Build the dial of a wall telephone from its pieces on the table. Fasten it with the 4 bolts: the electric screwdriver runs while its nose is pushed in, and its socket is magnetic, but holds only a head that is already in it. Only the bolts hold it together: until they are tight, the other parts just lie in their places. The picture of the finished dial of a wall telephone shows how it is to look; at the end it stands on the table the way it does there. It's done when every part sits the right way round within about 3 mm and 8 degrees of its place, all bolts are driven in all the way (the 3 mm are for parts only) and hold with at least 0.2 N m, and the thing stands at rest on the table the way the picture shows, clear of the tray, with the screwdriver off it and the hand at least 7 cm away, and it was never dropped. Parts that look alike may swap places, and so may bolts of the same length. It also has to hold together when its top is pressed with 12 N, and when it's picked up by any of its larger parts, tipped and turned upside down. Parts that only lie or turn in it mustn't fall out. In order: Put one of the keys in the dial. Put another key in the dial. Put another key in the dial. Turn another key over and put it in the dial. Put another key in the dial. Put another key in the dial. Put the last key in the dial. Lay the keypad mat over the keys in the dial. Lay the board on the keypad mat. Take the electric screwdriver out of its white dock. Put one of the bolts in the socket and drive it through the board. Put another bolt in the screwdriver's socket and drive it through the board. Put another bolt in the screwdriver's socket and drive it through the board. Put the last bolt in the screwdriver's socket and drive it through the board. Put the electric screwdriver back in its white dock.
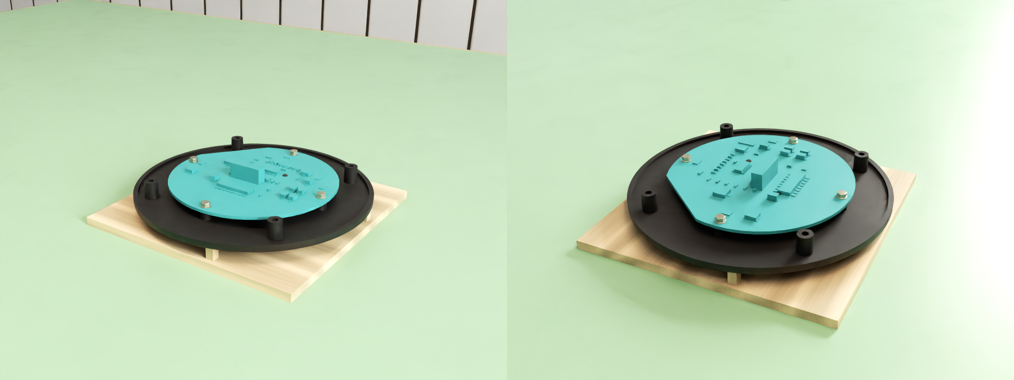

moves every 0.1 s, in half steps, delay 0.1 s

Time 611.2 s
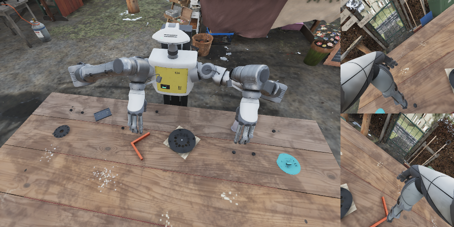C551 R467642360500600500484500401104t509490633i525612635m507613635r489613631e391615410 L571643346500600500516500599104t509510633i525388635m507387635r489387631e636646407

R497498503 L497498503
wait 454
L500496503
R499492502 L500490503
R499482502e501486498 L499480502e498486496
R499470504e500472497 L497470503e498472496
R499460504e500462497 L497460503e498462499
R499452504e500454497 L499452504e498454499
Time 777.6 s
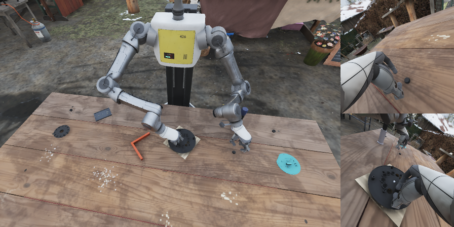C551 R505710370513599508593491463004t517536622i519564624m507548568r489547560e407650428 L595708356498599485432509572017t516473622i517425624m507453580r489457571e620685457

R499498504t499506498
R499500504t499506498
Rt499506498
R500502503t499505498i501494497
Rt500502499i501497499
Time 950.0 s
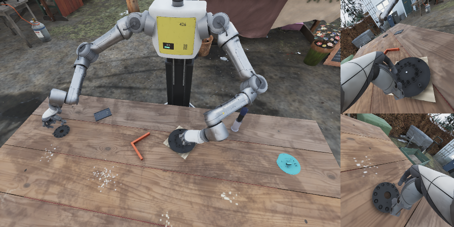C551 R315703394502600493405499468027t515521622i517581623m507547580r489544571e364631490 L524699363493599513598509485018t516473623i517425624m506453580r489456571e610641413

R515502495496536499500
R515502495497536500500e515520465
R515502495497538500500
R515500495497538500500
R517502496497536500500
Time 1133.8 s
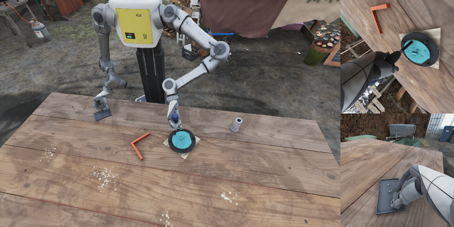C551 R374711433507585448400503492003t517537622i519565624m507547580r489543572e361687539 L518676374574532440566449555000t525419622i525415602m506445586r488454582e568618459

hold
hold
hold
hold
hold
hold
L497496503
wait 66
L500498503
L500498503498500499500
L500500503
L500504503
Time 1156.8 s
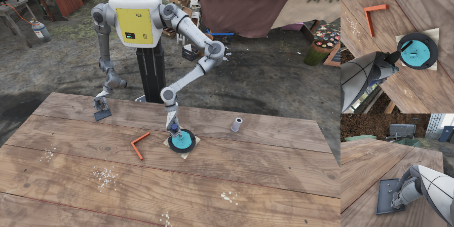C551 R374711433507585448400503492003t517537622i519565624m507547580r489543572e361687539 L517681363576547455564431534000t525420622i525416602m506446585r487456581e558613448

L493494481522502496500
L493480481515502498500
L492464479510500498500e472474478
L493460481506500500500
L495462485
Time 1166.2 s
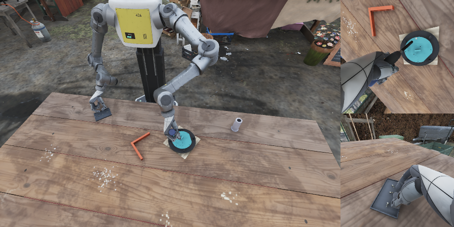C551 R372711431529585457415502448003t517537622i519565624m507547580r489543572e338678544 L515674355577552462561424522000t525420622i525416602m506446585r487456581e548606439

R491496498501462498500e433454492
R493496496500462500500
R491496495498462499500
R491498495498464499500
R491496495500466500500e443446477
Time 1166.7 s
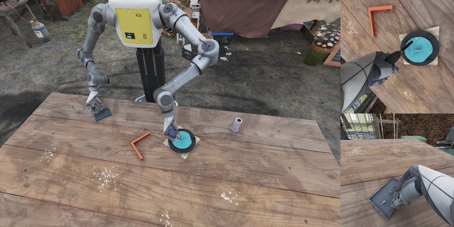C551 R370710431542585469437503422003t517537622i519565624m507547580r489543572e322666543 L515674355577552462561424522000t525420622i525416602m506446585r487456581e548606439

R490498496500472500500
R490496496501478498500
R493498499500486497500
hold
R500498503500500500500
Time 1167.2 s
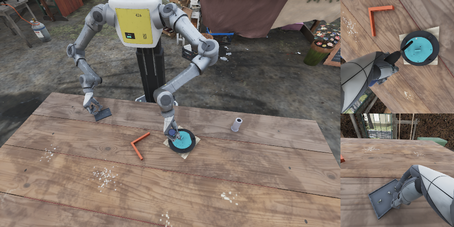C551 R368710429548585479456503410003t517537622i519565624m507547580r489543572e311656539 L515674355577551462561424522000t525420622i525416602m506446585r487456581e548606439

hold
hold
hold
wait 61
R508500497
R521504492
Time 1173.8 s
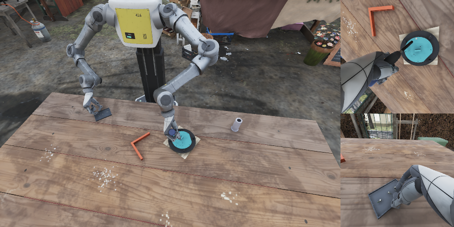C551 R368710429548585480457503410003t517537622i519565624m507547580r489543572e311656539 L515674355577552462561424522000t525420622i525416602m506446585r487456581e548606439

R526510491
R521518494
R511518496
R503510500
hold
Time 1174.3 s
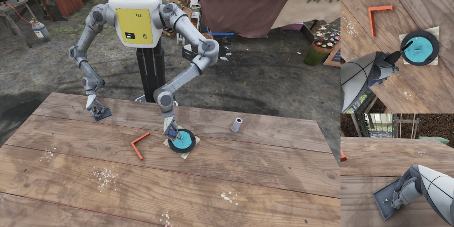C551 R373714427548585480457503410003t517537622i519565624m507547580r489543572e315660537 L515674355577552462561424522000t525420622i525416602m506446585r487456581e548606439

R499500502
hold
hold
Ri499501500
hold
hold
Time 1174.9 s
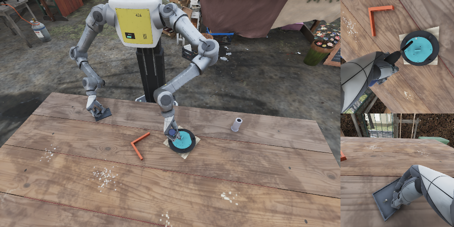C551 R373714427548585480457503410003t517537622i519564624m507547580r489543572e316660537 L515674355577552462561424522000t525420622i525416602m506446585r487456581e548606439

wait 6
Ri499501501
hold
Ri499502501
hold
hold
hold
hold
hold
Rt500501500i500499500
R500502503t501504500i501495500
R500504503
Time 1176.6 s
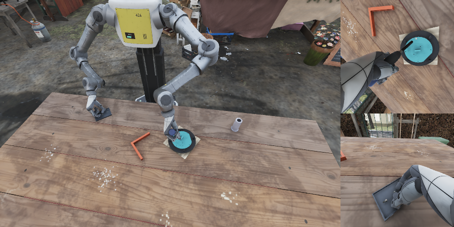C551 R373714427548585480457503410003t517537622i519565624m507547580r489543572e316660537 L515674355577552462561424522000t525420622i525416602m506446585r487456581e548606439

Rt500504500i500496500
Rt501504501i500496501
Ri500496501
Rt500504501
Rt500502499i500499499
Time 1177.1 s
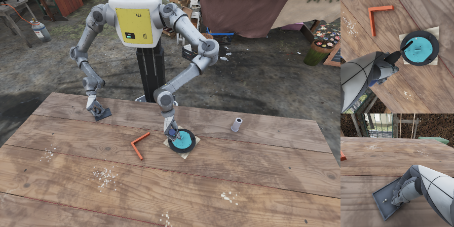C551 R373714427548585480457503410000t518543622i520557624m507547580r489543572e316661537 L515674355577552462561424522000t525420622i525416602m506446585r487456581e548606439

Rt501505498i501495498m500500498r500500498
Rt501507498i501493497m500500496r500500497
Rr500500497
Rm500500497r500500497
Rt501506498m500500497r500500497 L500496503
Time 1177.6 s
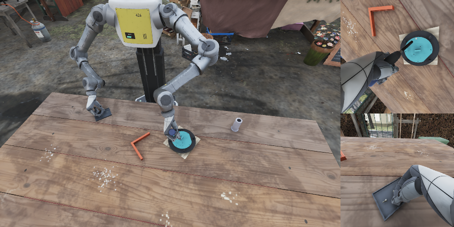C551 R373714427548585480457503410000t519544622i520556624m507547576r489543569e316661537 L515674355577552462561424522000t525420622i525416602m506446585r487456581e548606439

Rm500500497r500500497
Rm500500497r500500497
Rm500500497r500501497
Rm500500497r500501497
Rm500500497r500501497
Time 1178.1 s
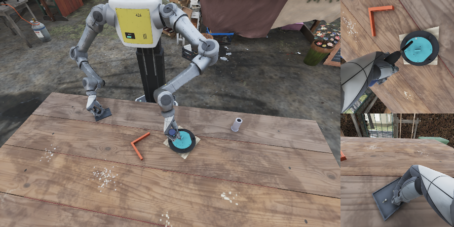C551 R373714427548585480457503410000t519544622i520556624m507547571r489544564e316661537 L515674355577552462561424522000t525420622i525416602m506446585r487456581e548606439

Rm500501498
Rm500501498r500501498
hold
Rm500501499r500502499
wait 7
R500496503
R500490503
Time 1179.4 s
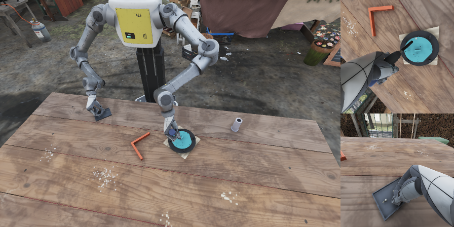C551 R373714427548585480457503410000t519544622i520556624m507549568r489547560e316661537 L515674355577552462561424522000t525420622i525416602m506446585r487456581e548606439

R502482501
R502478501t501507498
R502480501
R502484501t501507497
Rt501507497
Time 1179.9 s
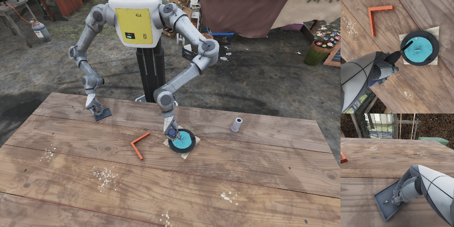C551 R373711427548585480457503410000t519544623i519556624m507549568r489547560e314659537 L515674355577551462561424522000t525420622i525416602m506446585r487456581e548606440

Rt501507497
Rt501507497
Rt501507497
Rt501507497
Rt501507497
Rt501507497
Rt501507497
Rt501507497
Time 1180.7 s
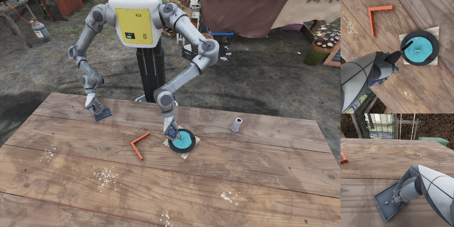C551 R373710427548585480457503410000t519544623i519556624m507549568r489547560e314659537 L515674355577552462561424522000t525420622i525416602m506446585r487456581e548606440

Rt501507497
Rt501507497
Rt501507497
Rt501507497
Rt501507497
Rt501507497
Rt501507497
Rt501507497
Rt501507497
Rt501507497
Rt501507497
Rt501507497
Rt501507497
Rt501507497
Rt501507497
Rt501507497
Rt501507497
Rt501507497
Rt501507497
R508496507498504499500t501507497 L492486506
R521492513497508497500t501507497e517518507 L481472513
R534492519495518496500t501507497 L460466524503498503500
R537496522495528493500t501507497 L436472537506496502500
R537500522494536492500t501507497 L419484543509492502500
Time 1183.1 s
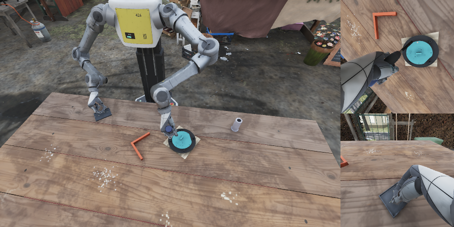C551 R377709429548584475451502413000t519544623i519556624m507549568r489547560e318663539 L511670358577552463562424521000t525420622i525416602m506446585r487456581e548604439

R537502522492538493500t501507497e589566538 L414494544513490503500
R537504522491538492500t501507497 L414504544516488503500
R537504522490538494500t501507497 L415512545516486503500
R537506522491538495500t501507497 L418516545517486505500
R538506520491538495500t501507497e601540528 L419516543517486505500e431512479
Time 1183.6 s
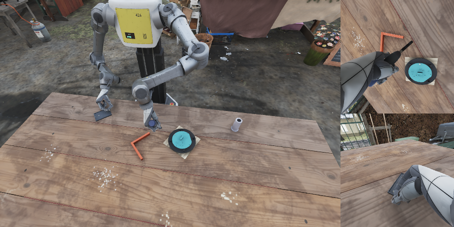C551 R387709434541578453423502436000t519544623i519556624m507549568r489547560e341679550 L488671371579557478561423518000t525420622i525416602m506446585r487456581e535606433

R538510520490538494500t501507497 L422520543519484506500
R538512520490536496500t501507497 L422522543519484506500
R535514518491530498500t501507497 L421524545519486506500
R529518515493522499500t501507497 L417524546517486505500
R518514510496512499500t501507497 L418528548519484506500
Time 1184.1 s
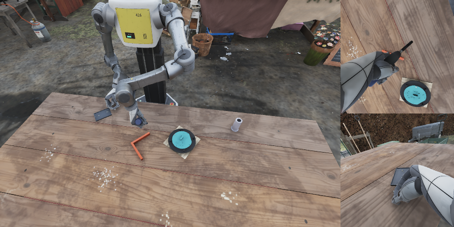C551 R395712438528573437408501460000t519545623i519556624m507549568r489547560e367687558 L469677381578562496562423514000t525420622i525416602m506446585r487456581e517611429

R506506505t501507497 L420530549519484506500
Rt501507497 L421534550517484507500
Rt501507497 L421536550517484507500
Rt501507497 L424538550517484507500r500500495
Rt501507497 L424540550517486507500
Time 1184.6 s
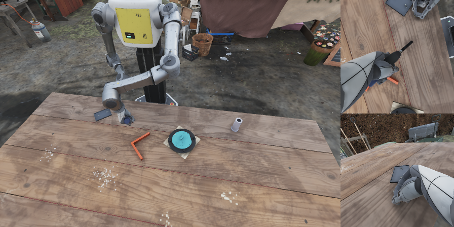C551 R397714439525571434406501465000t519545622i519556624m507549568r489547560e372688559 L445687396574564521563423509000t525420622i525416602m506446585r487456581e499619430

Rt501507497 L428546551517486507500
Rt501507497 L434552548517486507500e431530521
Rt501507497 L450550536512488505500
Rt501507497 L468542525507492504500
Rt501507497 L487526515
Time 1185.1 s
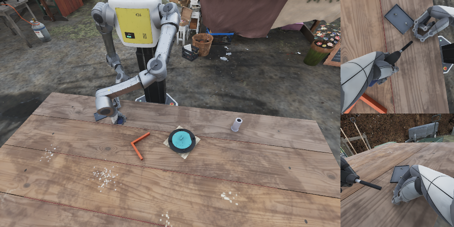C551 R397714439525571434406501465000t519545622i519556624m507549568r489547560e372687559 L428700408568562539565424506000t525420622i525416602m506446585r488457580e481627435

Rt501507497
Rt501507497
Rt501507497 L502498501
Rt501507497 L502498501
Rt501507497
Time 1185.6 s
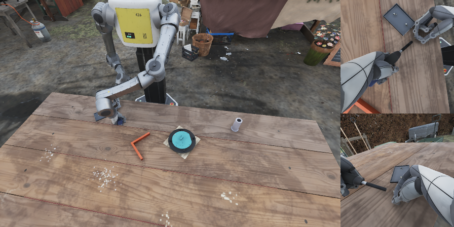C551 R397714439525571434406501465000t519545622i519556624m507549568r489547560e371687559 L427703409568562540566425506000t525420622i525416602m506446585r488457580e479629437

Rt501507497
Rt501507497
Rt501507497
Rt501507497
Rt501507497
Rt501507497
Rt501507497
Rt501507497
Rt501507497
Rt501507497
Rt501507497
Rt501507497
Rt501507497
Rt501507497
Rt501507497
Rt501507497
Rt501507497
Rt501507497
Rt501507497
Rt501507497
Rt501507497
Rt501507497
Rt501507497
Rt501507497
Rt501507497
Rt501507497
Rt501507497
Rt501507497
Rt501507497
Rt501507497
Rt501507497
Rt501507497
Rt501507497
Rt501507497
Rt501507497
Rt501507497
Rt501507497
Rt501507497
Rt501507497
Rt501507497
Rt501507497
Rt501507497
Rt501507497
Rt501507497
Rt501507497
Rt501507497
Rt501507497
Rt501507497
Rt501507497
Rt501507497
Rt501507497
Rt501507497
Rt501507497
Rt501507497
Rt501507497
Rt501507497
Rt501507497
Rt501507497
Rt501507497
Rt501507497 L498498509
Rt501507497 L491500522499498502500
Rt501507497 L489500528
Rt501507497 L493500520
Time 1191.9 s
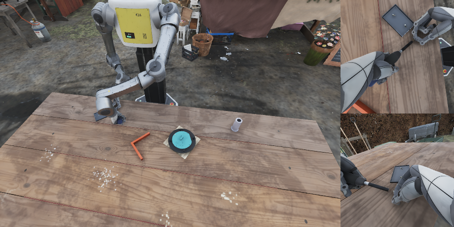C551 R397714439525571434406501465000t519545622i519556624m507549568r489547560e371687559 L426703412567562540566425507000t525420622i525416602m506446585r488457580e480630437

R502496501t501507497 L496500510499500502500
Rt501507497 L498500506
Rt501507497
Rt501507497 L500498506
Rt501507497
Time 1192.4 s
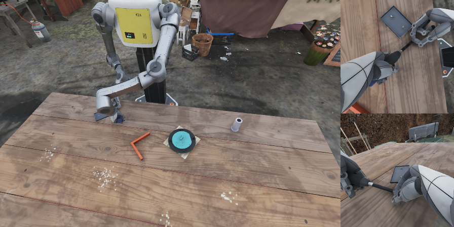C551 R397714439525571434406501465000t519545622i519556624m507549568r489547560e371687559 L425704414567563540566425507000t525420622i525416602m506446585r488457580e480631437

Rt501507497
Rt501507497 Lr500500495
Rt501507497
Rt501507497
Rt501507497
Rt501507497
Rt501507497
Rt501507497
Rt501508497i502492496
Rt501510496i502490494
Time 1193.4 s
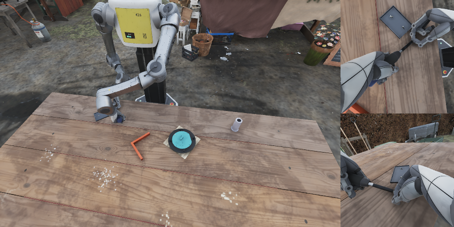C551 R397714439525571434406501465000t519545622i519556624m507549568r489547560e371687559 L425704414567563540566425507000t525420622i525416602m506446585r488457580e480631437

Rt501511496i502489494
Rt501511496
Rt501511495
Rt501511495
Rt501511495
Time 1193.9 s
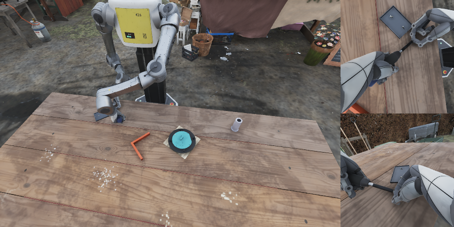C551 R397714439525571434406501465000t519545623i519556624m507549568r489547560e371687559 L425704414567563540566425507000t525420622i525416602m506446585r488457580e480631437

Rt501511495
Rt501511495
Rt501511495
Rt501511495
Rt501511495
Rt501511495
Rt501511495 L499498504497500500500
Rt501511495 L495498506
Rt501511495 L493496508497502497500
R502498501t501511495 L494494510495504496500r500500495
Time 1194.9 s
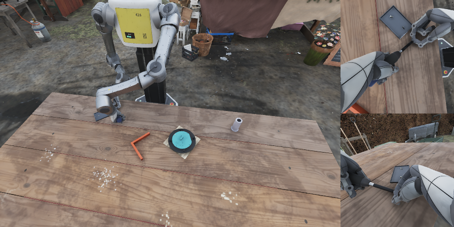C551 R397714439525571434406501465000t519545623i520556624m507549568r489547560e371687559 L424704414567563539565425508000t525420622i525416602m506446585r488457580e480631437

Rt501511495 L491492513493504496500
Rt501511495 L491492513494504498500
Rt501511495 L494494510497506497500
Rt501511495 L496496507r500500495
Rt501511495 L499494502
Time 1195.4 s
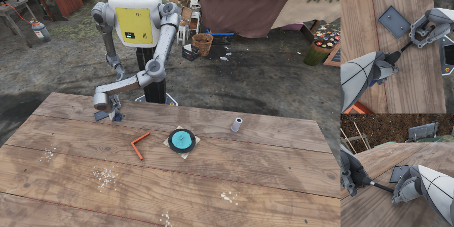C551 R396714439525571435406501465000t519544623i520556624m507549568r489547560e371687560 L423703416571562535563423510000t525420622i525416602m506446585r488457580e479630437

Rt501511495 L503492497
Rt501511495 L504490495497504500500r499500494
Rt501511495 L502490494496504499500
Rt501511495 L500488494497504497500
Rt501511495 L498490499497502497500
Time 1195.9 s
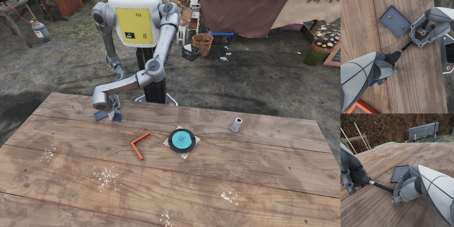C551 R397714439525571434406501465000t519545623i520556624m507549568r489547560e371687559 L423701414572561533562422510000t525420622i525416602m506446585r488458580e478629437

Rt501511495 L497496503497502500500
Rt501511495 L499500507
Rt501511495 L499502510
Rt501511495 L498502511
Rt501511495 L497502513
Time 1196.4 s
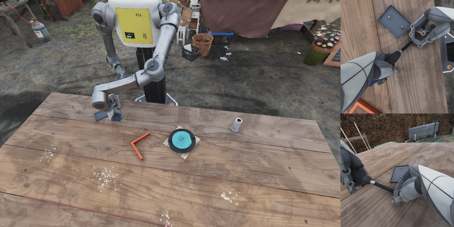C551 R397714439525571434406501465000t519544623i520556624m507549568r489547560e371687559 L422701414573561531561422510000t525420622i525416602m506446585r488458580e477629437

Rt501511495 L497502513
Rt501511495
Rt501511496
Rt501511496 L500498503
Rt501511495 L503494500
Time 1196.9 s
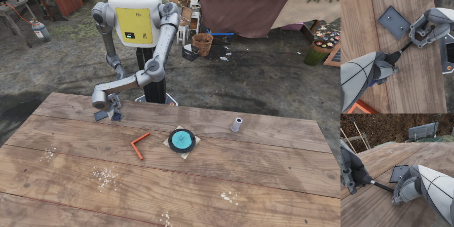C551 R396714439525571435406501465000t519545623i520556624m507549568r489547560e371687560 L422702415572561532562422511000t524420622i525416602m506446585r487458580e478630437

Rt501511495 L503492497
Rt501511495 L503494497
Rt501511495
Rt501511495
Rt501511495 L502496501
Rt501511495
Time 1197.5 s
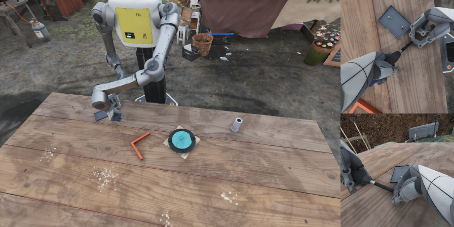C551 R397714439525571434406501465000t519545623i520556624m507549568r489547560e371687559 L422701414573561531561422510000t525420622i525416602m506446585r487458580e477629437

Rt501511495
Rt501511495
Rt501511495
Rt501511495
Rt501509496i502491495
Rt501508497i502492496
Rt501507498i501493497
Rt500506498i500494497
Rm500500501r500499501
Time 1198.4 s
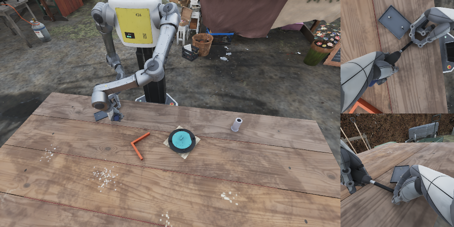C551 R397714439525571434406501465000t519545623i520556624m507549568r489547560e371687559 L422701414573561531561422510000t525420622i525416602m506446585r487458580e477629437

Rt501505498m500500502r500499502
Ri501495497m500499503
Rr500499502
Rm499499502
Ri501495498m499500502r500499502
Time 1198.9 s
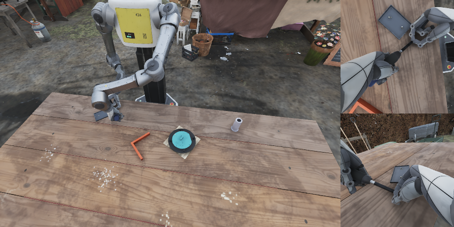C551 R397714439525571434406501465000t519545623i519557624m507547570r489545563e371687559 L422701414573561531561422510000t525420622i525416602m506446585r487458580e477629437

hold
hold
Rt500503499i500496498m500500502r500500501 L502496501
Rm500500503r500500502 L504494498
Rm500500503r500500503 L505492494
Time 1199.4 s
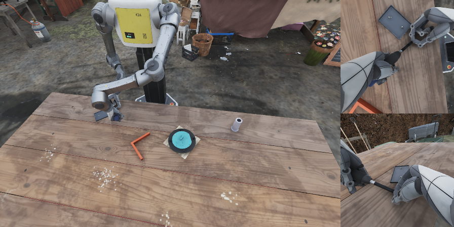C551 R397714439525571434406501465000t519545623i519557625m507547572r489545564e371687559 L422701414573561531561422510000t525420622i525416602m506446585r487458580e477629437

Ri501496498m500500503 L509496489505498504500
L515500486508494507500
L521502482508494507500
L521500482506494508500
L514498491
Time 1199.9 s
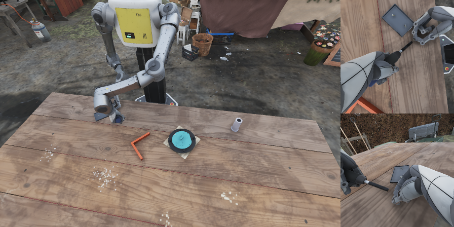C551 R397714439525571434406501465000t519544623i520557625m507547576r489545567e371687559 L426701410570562537564423508000t525420622i525416602m506446585r487458580e478629437

hold
Rr500499501
hold
hold
hold
hold
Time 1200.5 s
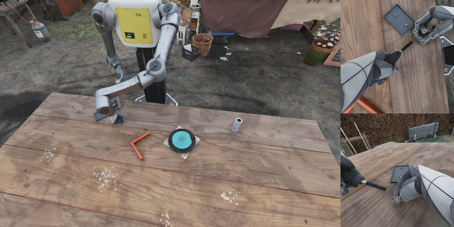C551 R397714439525571434406501465000t519544623i520557625m507547576r489544568e371687559 L427701410568562538565424508000t525420622i525416602m506446585r487458580e480629436

hold
L502496501
hold
hold
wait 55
R502502501
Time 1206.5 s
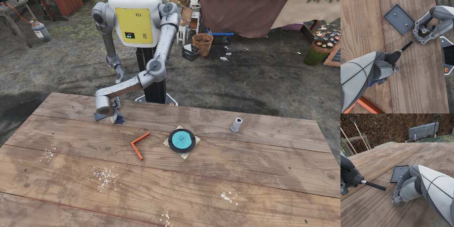C551 R397714439525571434406501465000t519544623i520557625m507547576r489544568e371687559 L427701409568562538565424508000t525420622i525416602m506446585r487458580e480629436

R500508500e494504492
R500508500i500497498m500500501 Le494494498
Rt500498499i500502499m500500502r500500501
Rt499494499i499506499m500500502r500500502
Rt499492499i499508499m500500502
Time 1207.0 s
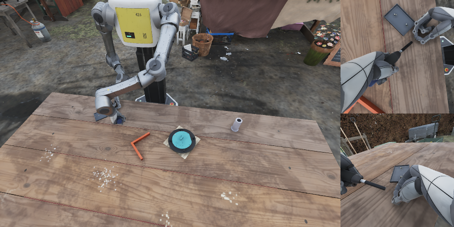C551 R397715439524571434406500465000t518543623i520558624m507547577r489543568e371687559 L427701410568562538565424508000t525420622i525416602m506446585r487458580e480628436

Rt499494500i499506500m500500502r500500503
Rm500500502
Rr500501503
Rr500501503
hold
Rr500502503
R499498502r500502503
R499492502r500502503
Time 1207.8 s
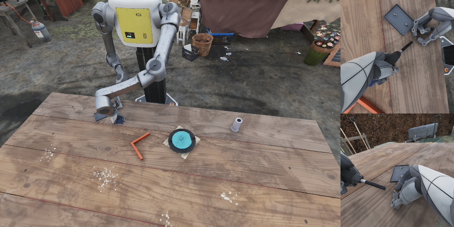C551 R397715439524572435406500466003t517537622i519565624m507547580r489542571e371687558 L427701410568562538565424508000t525420622i525416602m506446585r487458580e480628436

R500490500
R502492501
Rr500499498
hold
hold
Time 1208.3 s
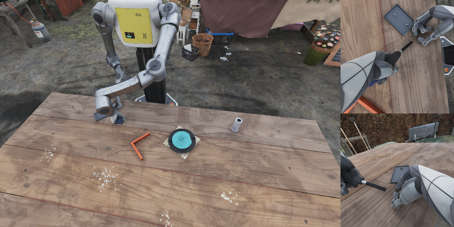C551 R397713439525571434406501465003t517537622i519565624m507547580r489544573e371687559 L427701409568562538565424508000t525420622i525416602m506446585r487458580e480628436

hold
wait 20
R500494503 L503494503
R497478503 L506482502
R495462506503496503500 L516468500
R492458506510488506500e475504483 L537458500
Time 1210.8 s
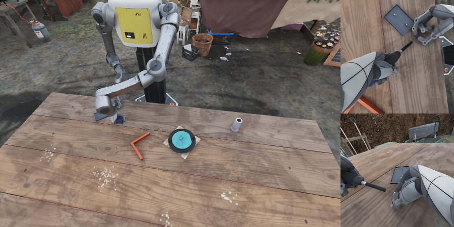C551 R396712439525571434406501465003t517537622i519565624m507547580r489543572e371687559 L427700410568562538565424508000t525420622i525416602m506446585r487458580e481628436

R488462505518480510500 L562456499
R486468504521474513500 L581462499
R488474505522474514500 L588470500
R489480506521474516500 L588480500e579486495
R491482508521474516500 L579484498
